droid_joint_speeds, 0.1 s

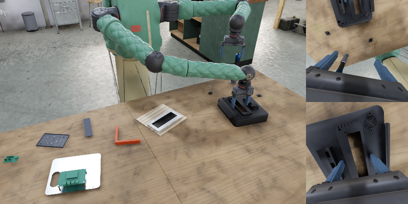R joints 78 -13 -93 56 -99 82 79, 794 371 63, 0 0 -100, -16 -99 0, 78. L joints 88 81 -84 128 -88 94 12, 569 442 272, 0 0 -100, -57 -82 0, 110. Torso joints 668. Camera 1693 -548 913, -76 31 -57, 39 92 -2

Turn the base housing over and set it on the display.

[-0.02, 0.03, 0.03, 0.03, 0.01, -0.05, -0.01, 0.65, 0.00, 0.00, 0.00, 0.00, 0.00, 0.00, 0.00, 0.00, 0.000]
